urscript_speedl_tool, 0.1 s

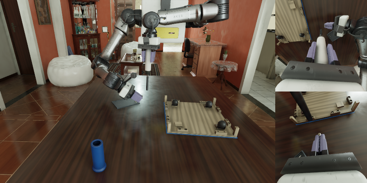R 11 381 811, 84 54 -12, -14 0 -99, 2. L 54 170 815, -2 100 -2, -93 -1 37, 30. Base. Camera 466, 0 39 92, 100 -1 0

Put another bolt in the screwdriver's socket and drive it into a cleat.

speedl(in_tool([0.000, 0.000, 0.000, 0.00, 0.00, 0.00]), a=5) # right
rq_move(255) # right
speedl(in_tool([0.029, 0.020, 0.025, 0.00, 0.00, 0.00]), a=5) # left
rq_move(252) # left
set_base([0.000, 0.000, 0.00])
